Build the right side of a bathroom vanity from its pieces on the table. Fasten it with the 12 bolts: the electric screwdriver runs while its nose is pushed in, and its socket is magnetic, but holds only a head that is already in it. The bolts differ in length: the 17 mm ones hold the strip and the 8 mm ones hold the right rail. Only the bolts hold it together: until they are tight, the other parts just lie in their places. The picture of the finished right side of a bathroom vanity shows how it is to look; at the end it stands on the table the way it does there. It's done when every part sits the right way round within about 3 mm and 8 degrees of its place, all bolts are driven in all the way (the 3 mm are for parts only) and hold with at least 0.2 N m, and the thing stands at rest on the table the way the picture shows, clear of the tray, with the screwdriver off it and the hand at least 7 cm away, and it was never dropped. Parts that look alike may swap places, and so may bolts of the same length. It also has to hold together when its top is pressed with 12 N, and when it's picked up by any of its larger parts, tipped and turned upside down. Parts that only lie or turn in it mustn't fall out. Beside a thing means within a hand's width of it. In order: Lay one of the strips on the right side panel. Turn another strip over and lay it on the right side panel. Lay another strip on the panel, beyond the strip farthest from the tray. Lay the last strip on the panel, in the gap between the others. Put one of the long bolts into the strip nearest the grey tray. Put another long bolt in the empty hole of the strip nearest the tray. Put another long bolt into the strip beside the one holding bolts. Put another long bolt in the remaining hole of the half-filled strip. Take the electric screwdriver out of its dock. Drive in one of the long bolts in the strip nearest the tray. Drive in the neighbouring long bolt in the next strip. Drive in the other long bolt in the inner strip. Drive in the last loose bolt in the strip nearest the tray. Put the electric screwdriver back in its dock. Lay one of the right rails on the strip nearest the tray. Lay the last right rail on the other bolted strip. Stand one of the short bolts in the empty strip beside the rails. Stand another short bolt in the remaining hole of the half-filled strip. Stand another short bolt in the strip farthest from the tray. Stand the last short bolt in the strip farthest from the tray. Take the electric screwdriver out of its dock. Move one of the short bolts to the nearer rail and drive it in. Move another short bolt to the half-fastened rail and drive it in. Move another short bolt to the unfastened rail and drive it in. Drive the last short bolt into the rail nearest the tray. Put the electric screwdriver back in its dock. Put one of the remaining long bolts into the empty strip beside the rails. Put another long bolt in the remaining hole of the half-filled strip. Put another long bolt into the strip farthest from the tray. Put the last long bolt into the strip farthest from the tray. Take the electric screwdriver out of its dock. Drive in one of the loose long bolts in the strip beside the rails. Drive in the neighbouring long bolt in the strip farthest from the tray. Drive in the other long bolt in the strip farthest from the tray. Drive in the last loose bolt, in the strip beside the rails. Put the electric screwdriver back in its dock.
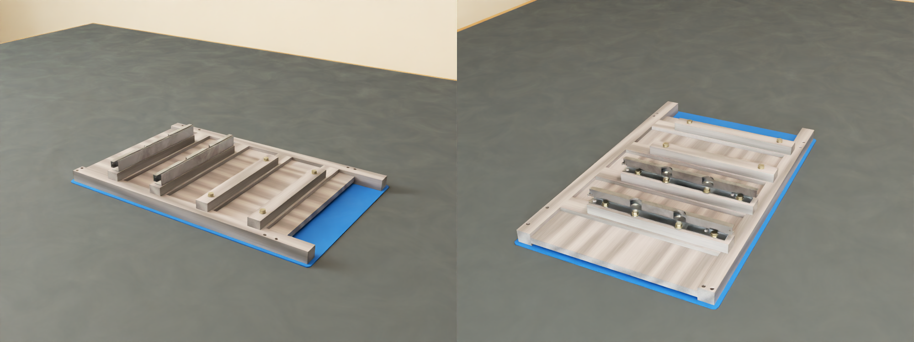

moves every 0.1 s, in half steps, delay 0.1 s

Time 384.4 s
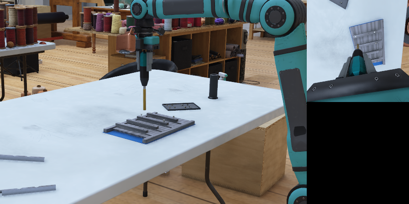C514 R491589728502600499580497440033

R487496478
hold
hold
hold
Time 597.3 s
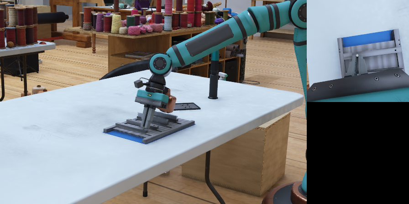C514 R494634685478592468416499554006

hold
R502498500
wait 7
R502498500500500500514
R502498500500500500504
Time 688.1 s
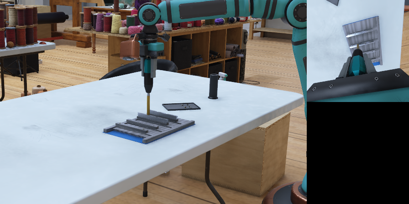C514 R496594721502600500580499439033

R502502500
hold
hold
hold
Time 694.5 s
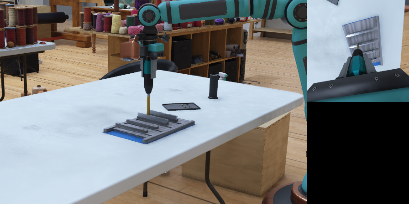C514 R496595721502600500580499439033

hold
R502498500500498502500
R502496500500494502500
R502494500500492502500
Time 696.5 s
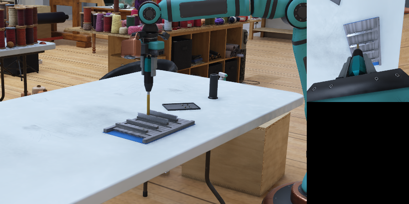C514 R496592721501600500582499442034

hold
hold
hold
hold
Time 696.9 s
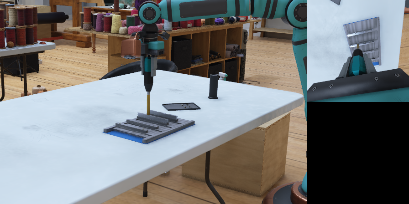C514 R496592721501600500582499442034

hold
hold
hold
hold
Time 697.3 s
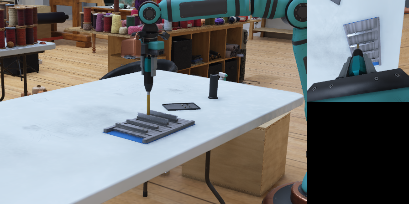C514 R496592721501600500582499442034

hold
hold
hold
hold
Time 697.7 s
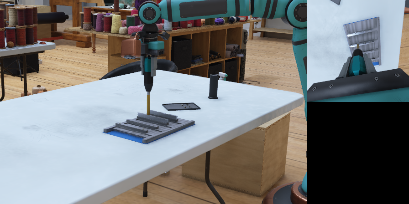C514 R496592721501600500582499442034

hold
hold
hold
hold
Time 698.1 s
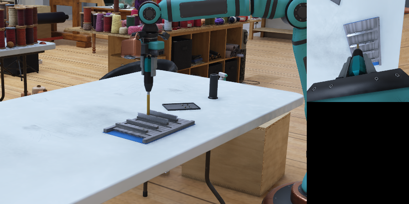C514 R496592721501600500582499442033

R502490502
R504478503
R503470494
R500466476500502500500
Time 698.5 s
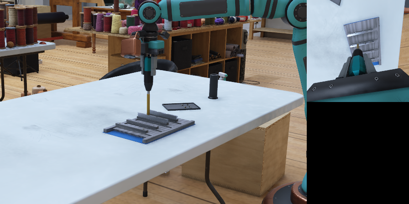C514 R496591721501600500582499442033

R497470453
R494480430
R494488414500502500500
R494492406
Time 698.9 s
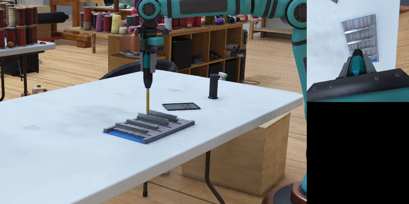C514 R496588713501600500581499442033

R494492404
R494494404500502500500
R494496404500504500500
R494496404
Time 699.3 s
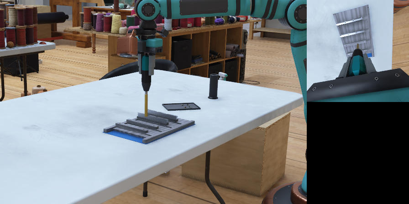C514 R494587699501600500581499441033

R495500412
R496506431
R499514453
R500518476
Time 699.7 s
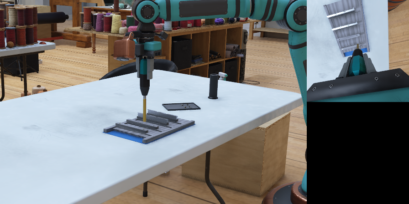C514 R493589686501600501580499440033

R501516490
hold
hold
hold
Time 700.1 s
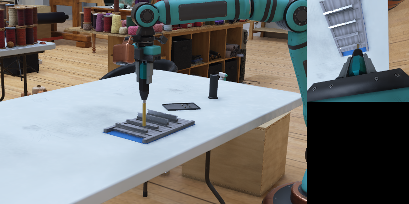C514 R493592683501600500580499440033

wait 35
R500498498
R500502498
R500506498
R500506498
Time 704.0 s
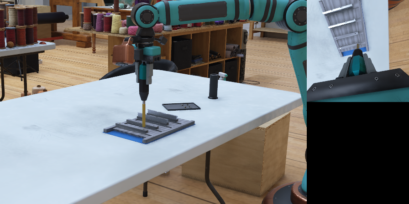C514 R493592683501600500580499440033

R500504500
R502504500
R502504500
R502504500
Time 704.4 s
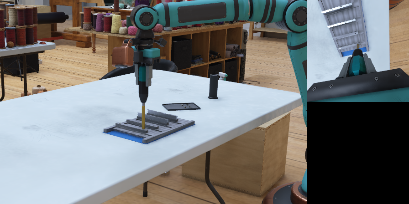C514 R492594683501600500580499440033

hold
R502500500
hold
R504502501
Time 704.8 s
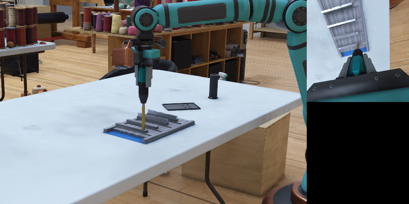C514 R492595683501600500580499440033

hold
hold
R502502500
R502504500
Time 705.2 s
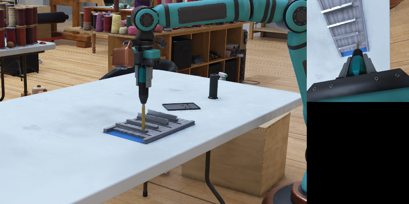C514 R492595683501600500580499440033

hold
hold
hold
R502498500
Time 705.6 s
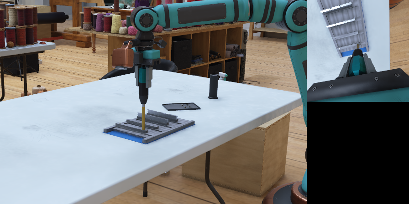C514 R492595683501600500580499440033

R502496500
R502494502
hold
hold
